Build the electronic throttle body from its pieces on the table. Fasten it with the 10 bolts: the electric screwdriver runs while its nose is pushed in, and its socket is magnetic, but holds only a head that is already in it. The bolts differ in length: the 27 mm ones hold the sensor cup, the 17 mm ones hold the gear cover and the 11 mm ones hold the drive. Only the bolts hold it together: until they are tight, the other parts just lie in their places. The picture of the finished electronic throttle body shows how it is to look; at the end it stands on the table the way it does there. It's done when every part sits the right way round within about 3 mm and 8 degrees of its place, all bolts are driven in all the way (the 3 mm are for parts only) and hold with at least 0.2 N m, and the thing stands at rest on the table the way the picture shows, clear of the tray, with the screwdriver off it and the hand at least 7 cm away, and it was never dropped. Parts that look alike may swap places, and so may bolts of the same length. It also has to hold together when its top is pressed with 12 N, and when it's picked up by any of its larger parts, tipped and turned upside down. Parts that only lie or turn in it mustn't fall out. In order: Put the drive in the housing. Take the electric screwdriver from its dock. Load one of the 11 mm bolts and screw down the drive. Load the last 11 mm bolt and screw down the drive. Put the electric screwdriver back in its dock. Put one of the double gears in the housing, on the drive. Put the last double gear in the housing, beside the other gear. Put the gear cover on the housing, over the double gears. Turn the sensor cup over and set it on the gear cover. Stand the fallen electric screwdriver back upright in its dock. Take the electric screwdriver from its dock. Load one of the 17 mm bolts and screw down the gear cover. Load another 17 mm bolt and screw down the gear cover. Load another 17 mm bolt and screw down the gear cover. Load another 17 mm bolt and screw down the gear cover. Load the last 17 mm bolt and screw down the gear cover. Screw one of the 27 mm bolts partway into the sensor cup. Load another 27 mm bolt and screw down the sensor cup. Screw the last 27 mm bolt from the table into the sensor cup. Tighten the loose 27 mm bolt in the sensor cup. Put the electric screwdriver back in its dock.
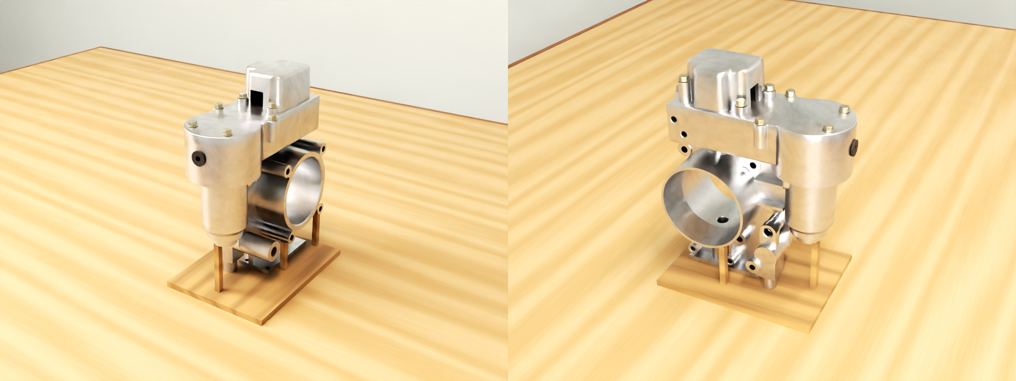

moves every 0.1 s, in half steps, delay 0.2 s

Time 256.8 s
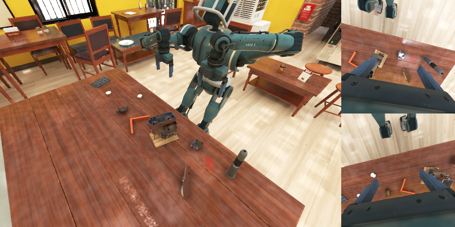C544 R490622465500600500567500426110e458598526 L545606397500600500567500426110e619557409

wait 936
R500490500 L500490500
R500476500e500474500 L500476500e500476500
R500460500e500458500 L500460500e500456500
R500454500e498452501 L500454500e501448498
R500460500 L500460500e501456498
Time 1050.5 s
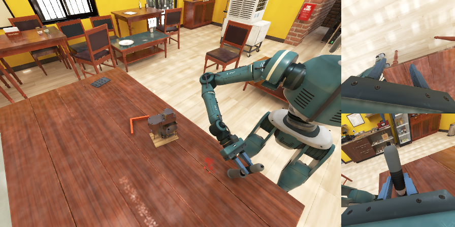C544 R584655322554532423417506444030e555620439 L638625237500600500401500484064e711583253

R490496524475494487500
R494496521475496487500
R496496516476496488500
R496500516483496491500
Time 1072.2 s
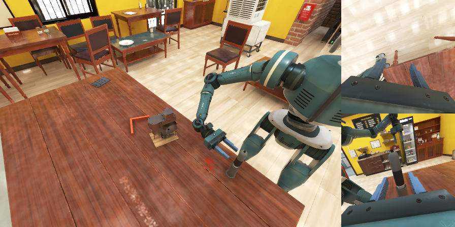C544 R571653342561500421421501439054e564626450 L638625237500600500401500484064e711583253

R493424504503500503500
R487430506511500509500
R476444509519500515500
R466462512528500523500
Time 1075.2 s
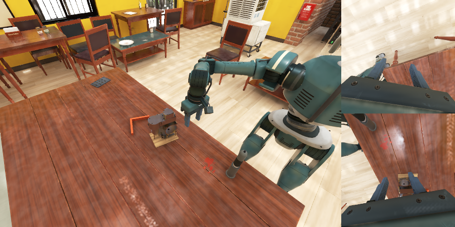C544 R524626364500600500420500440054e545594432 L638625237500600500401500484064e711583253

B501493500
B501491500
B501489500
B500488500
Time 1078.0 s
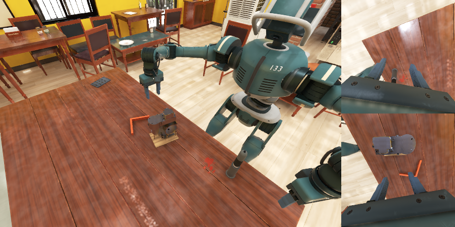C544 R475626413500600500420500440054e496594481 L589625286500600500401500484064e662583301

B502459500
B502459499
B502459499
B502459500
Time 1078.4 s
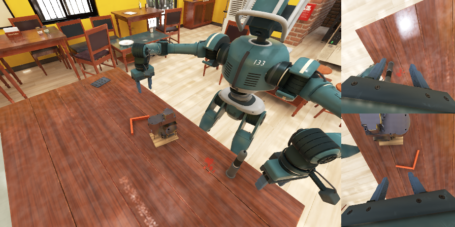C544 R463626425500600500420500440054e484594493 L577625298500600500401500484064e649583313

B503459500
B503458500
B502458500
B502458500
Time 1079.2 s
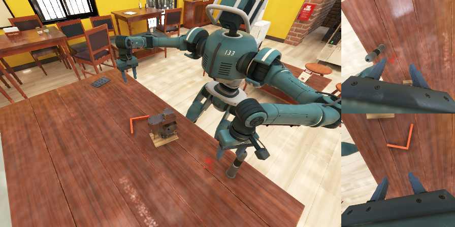C544 R438626450500600500420500440054e459594519 L551625324500600500401500484064e624583338

B502461500
B502461500
B503461500
B503462499
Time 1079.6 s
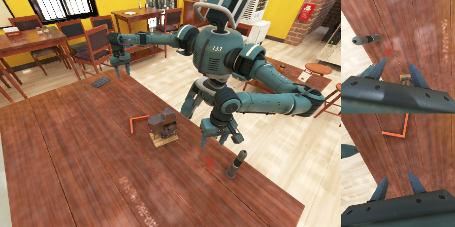C544 R425626463500600500420500440054e447594531 L539625336500600500401500484064e612583351

B502463499
B502464500
B502465500
B502465500
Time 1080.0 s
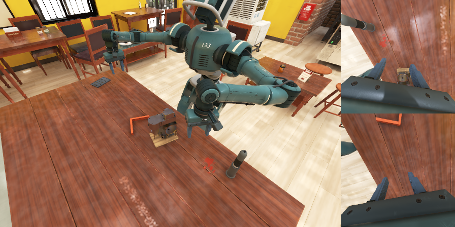C544 R414626474500600500420500440054e435594543 L527625347500600500401500485064e600583362

B501466500
B501468500
B502469500
B502470500
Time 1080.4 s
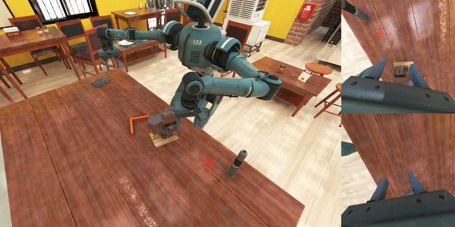C544 R403626485500600500420500440054e424594553 L516625358500600500401500484064e589583373

B502471500
B501473500
B501474500
B501476500
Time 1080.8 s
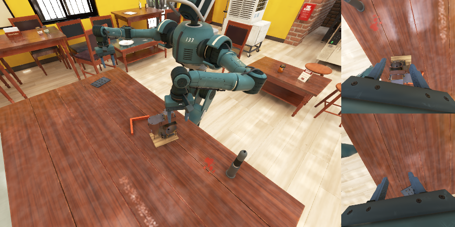C544 R394626494500600500420500440054e415594563 L507625367500600500401500484064e580583382

B502477500
B502478500
B501479500
B501481500
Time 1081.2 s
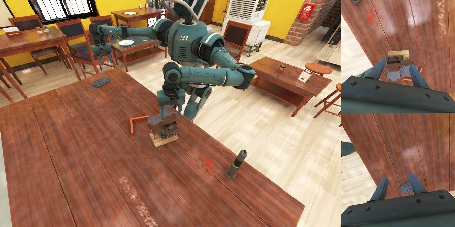C544 R386626502500600500420500440054e408594570 L500625375500600500401500484064e572583389

B501483500
B501485500
B500487500
B500488500
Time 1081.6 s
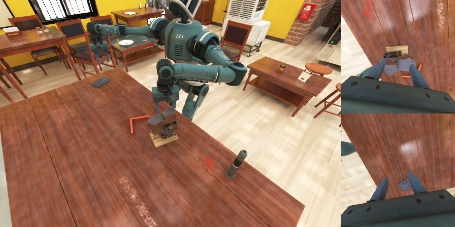C544 R380626508500600500420500440054e402594576 L494625381500600500401500484064e566583395

B501490500
B501492500
B500493499
B500495500
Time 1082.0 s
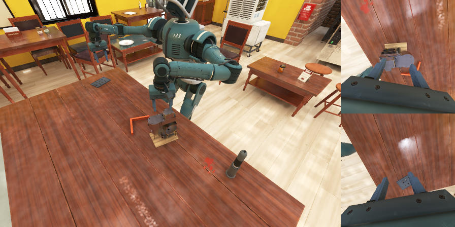C544 R377626511500600500420500440054e398594580 L490625384500600500401500484064e563583399

B500497500
hold
hold
hold
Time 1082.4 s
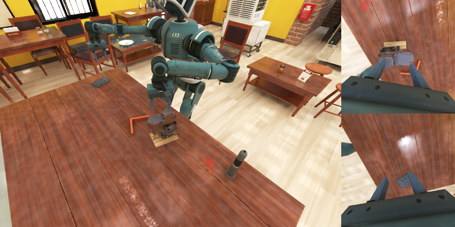C544 R375626513500600500420500440054e397594581 L488625386500600500401500485064e561583401

hold
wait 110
L502500499
L509500495
L518502490
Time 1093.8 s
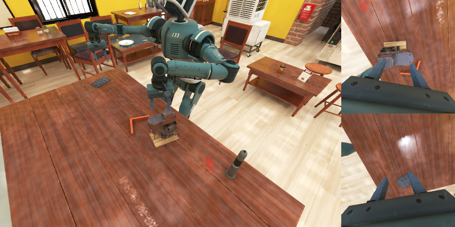C544 R375626513500600500420500440054e397594581 L488625386500600500401500485064e561583401

L530502483
L544502474
L561504467500498500500
L573504459500498500503
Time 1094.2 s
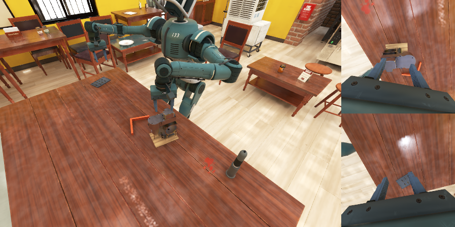C544 R375626513500600500420500440054e397594581 L493625383500600500401500485064e564584401

L580506453500498500500
L581506451500498500493
L583506450
L583504450500498500490
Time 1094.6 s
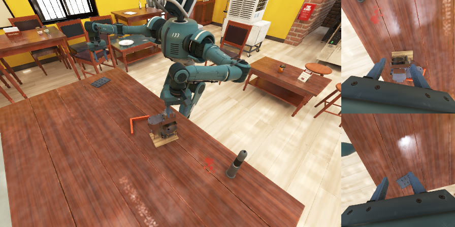C544 R375626513500600500420500440054e397594581 L509627374500600500401500483067e575585404

L585504450
L588504451
L588502453499498498500
L586502453
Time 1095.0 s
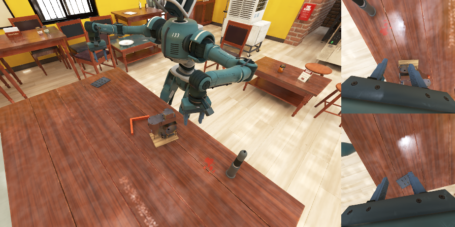C544 R375626513500600500420500440054e397594581 L527628363499600500402499482056e585586408

L584502454
L584504452
L582506455498498501500
L582508455
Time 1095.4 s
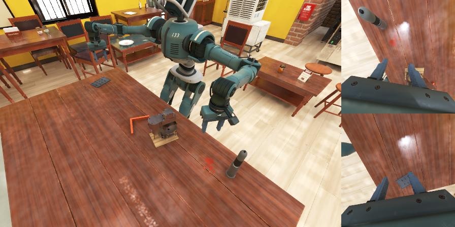C544 R375626513500600500420500440054e397594581 L546628353500600501402500481056e590587412

L582506453499498498500
L578506454499498498500
L570508456
L562510463
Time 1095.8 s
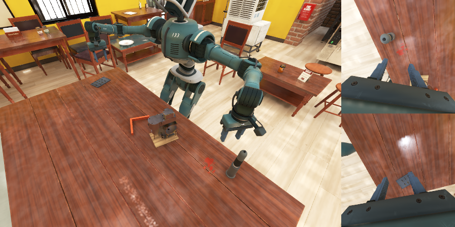C544 R375626513500600500420500440054e397594581 L563629343500600501402500480056e591587412

L548512471
L534512480500498500500
L519510488
L507506494
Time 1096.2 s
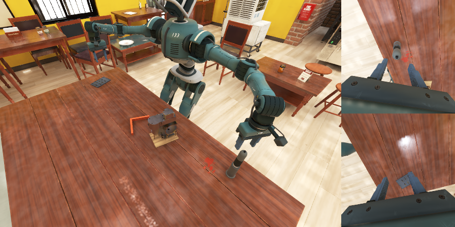C544 R375626513500600500420500440054e397594581 L576632336500600500402500480056e587587410

L501504498
hold
L500500500
hold
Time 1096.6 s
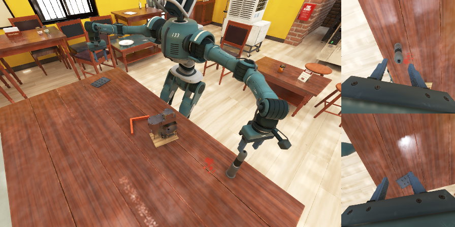C544 R375626513500600500420500440054e397594581 L577633335500600500402500479056e585587409

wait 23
L499506498
L498514499
L496526499
L498538499
L500548500
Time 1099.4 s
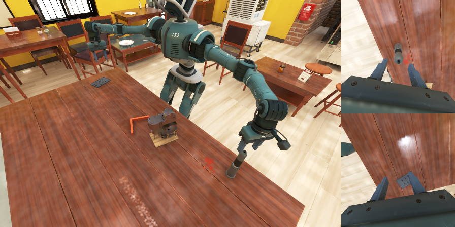C544 R375626513500600500420500440054e397594581 L577634335500600500402500479056e585587409

L500556500498500501503
L500556500
L500554500500500500489
L498546501
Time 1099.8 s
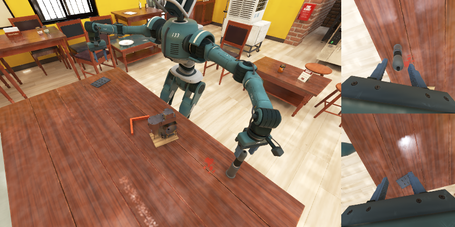C544 R375626513500600500420500440054e397594581 L577644335500600500402500479058e586589409

L498536501500500500485
L500522500
L500512500
L499504498
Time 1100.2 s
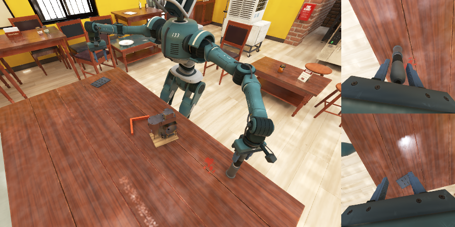C544 R375626513500600500420500440054e397594581 L577654335500600500402500479044e585592409

hold
hold
L500500500500500500460
L500500500500500500460
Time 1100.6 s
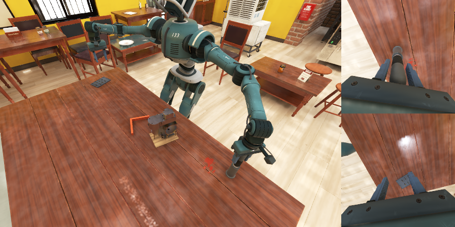C544 R375626513500600500420500440054e397594581 L577656335500600500402500479044e585592409

L500500500500500500460
hold
hold
hold
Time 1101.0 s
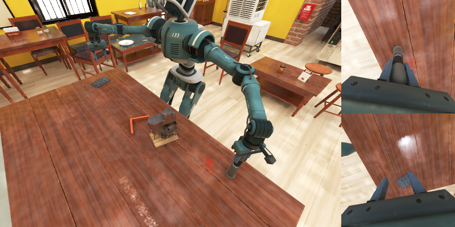C544 R375626513500600500420500440054e397594581 L577656335500600500402500479030e585592409

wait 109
R497506503 L496494499
R492512509500498500500 L498484499
R486524517500494500500 L498468501
R482536524500492500487 L498452501
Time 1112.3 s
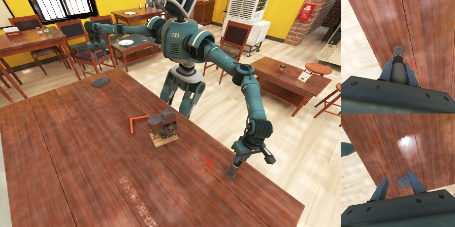C544 R375626513500600500420500440054e397594582 L577656335501600500402501479030e584592409

R475552535500490500500 L501434502
R469562545500488500473 L501420502
R467572550500486500500 L497412505
R465578552500486500478 L492410509
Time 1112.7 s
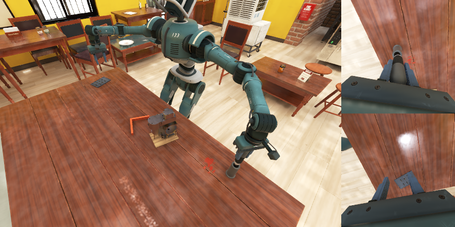C544 R371633518500600500423500436045e398596586 L576646335500600500402500479030e586590409

R462580553500484500500 L484414515
R460578554500484500494 L474420524
R459578552500484500500 L463428536
R461578551500484500500 L454432547
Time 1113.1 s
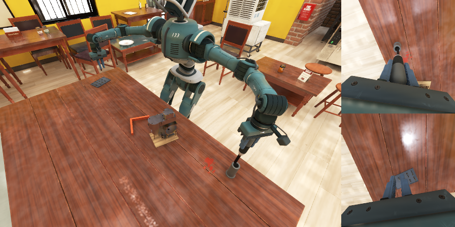C544 R364650529500600500431500428014e402599594 L575628337500600500402500479030e586586409

R463578551500486500500 L444434558
R466578548500486500500 L437436563
R475562535500488500500 L448452551e508488506
R485538521 L464470534e506482507
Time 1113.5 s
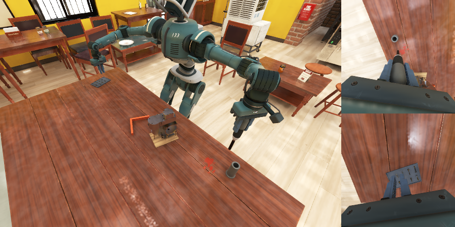C544 R355667540501600500440501420012e403602597 L565613346500600500402500479030e590585412

R491522513501498502500e500506500 L478480523
R493522511501498502500 L480482523e504482507
R491522511500496500500e500512500 L478478523
R491520511500496500500 L478478523e504476507
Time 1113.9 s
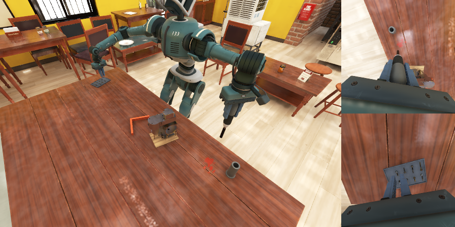C544 R351676546501600500444501417012e404603596 L557605354500600500402500479030e592583413

R493526511500496500500e499514498 L470468532e504470507
R491524511 L453456545e500458508
R493530512500498500500 L445452560
R492518509500498500500 L434444572e496454507
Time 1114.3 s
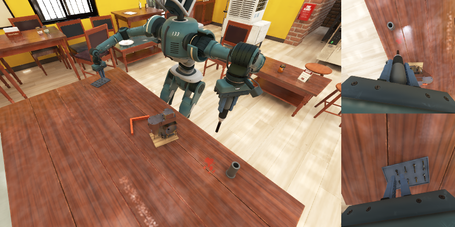C544 R350681548501600500447501415012e404604595 L552602359499600500402499479030e593579414

R497512505 L431462575
R501506502 L426478574
L423490577e480488489
L420496580e475492485
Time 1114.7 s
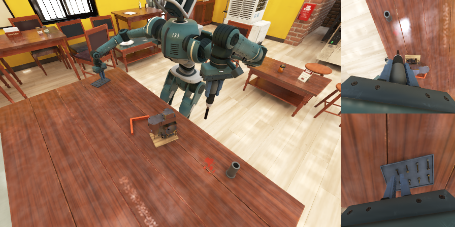C544 R348686550501600500448501415012e404607595 L539593373500600500402500479030e592571415

L420498582
L419498585
L419498585
L420498580
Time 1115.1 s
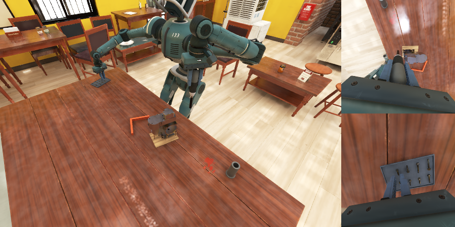C544 R349686550501600500448501415012e404607595 L522592390500600500402500479030e587568413

L421498578
L421498578
L422498580e436444502
L422498580
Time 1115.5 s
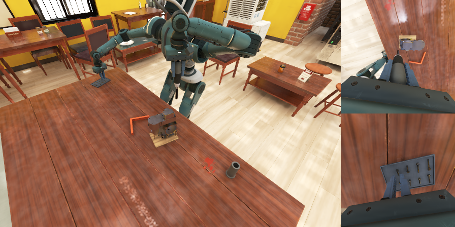C544 R349686550501600500448501415012e404607595 L506592408500600500402500479030e578558412

L422496580
L423496579
L427494576e421454522
L422492575
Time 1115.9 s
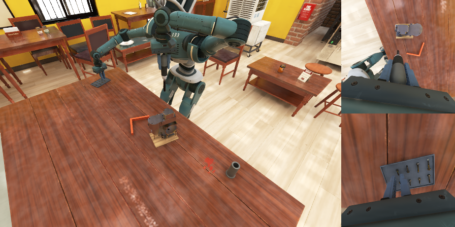C544 R349686550501600500448501415012e404607594 L490591425500600500402500479030e563547413

L418490577
L419488578
L423486577
L425488577
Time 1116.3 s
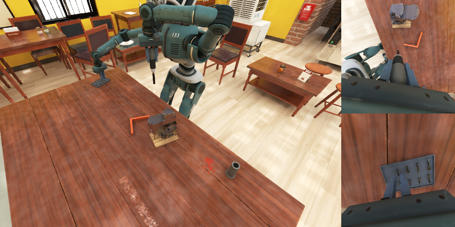C544 R349686550501600500448501415012e404607595 L474590441500600499402500479030e545537418

L429492571e420480547
L439494562
L454494549
L470496532
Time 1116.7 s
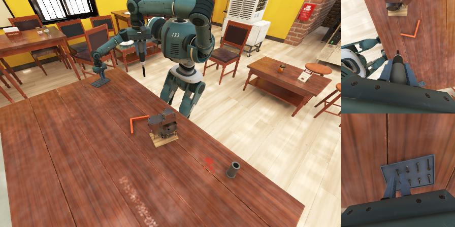C544 R349686550501600500448501415012e404607595 L458588456500600500402500479030e527532427

L483496520
hold
L499498502
hold
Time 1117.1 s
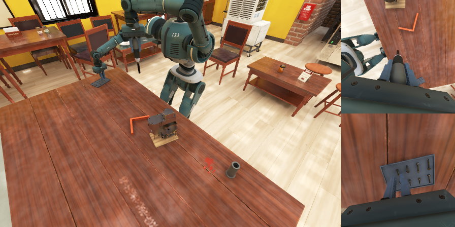C544 R348686550501600500448501415012e404607595 L451588464500600500402500479030e520531433

hold
L500498500499500498500
hold
hold
hold
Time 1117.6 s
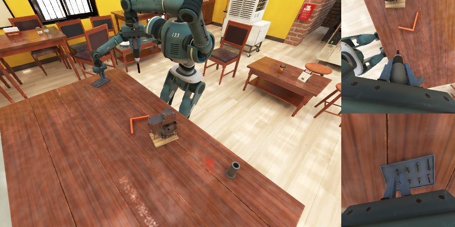C544 R349686550501600500448501415012e404607595 L451588465500600500402500479030e519531433

L500498500
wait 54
R500504500
R500508500
R501510498
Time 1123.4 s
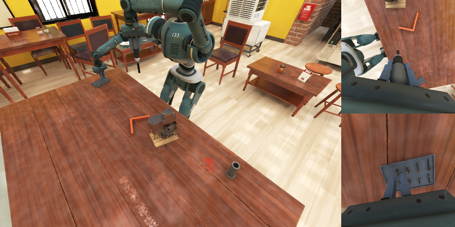C544 R349686550501600500448501415012e404607595 L451588465500600500402500479030e519531433

R499510498
R500508500
R500508500
R500508500
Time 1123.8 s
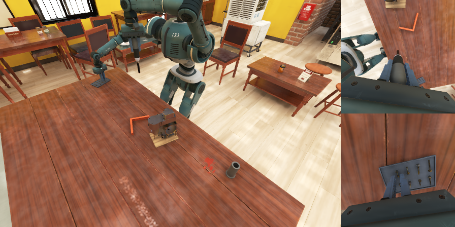C544 R348688549501600500448501415012e404608594 L451588465500600500402500479030e519531433

R500510500
R500512500
R500512500
R500510500
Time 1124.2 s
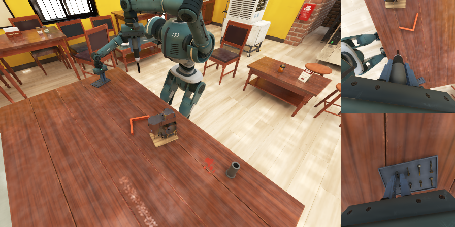C544 R349690549501600500448501415012e404609593 L451588465500600500402500479030e519531433

R500500500
hold
hold
hold
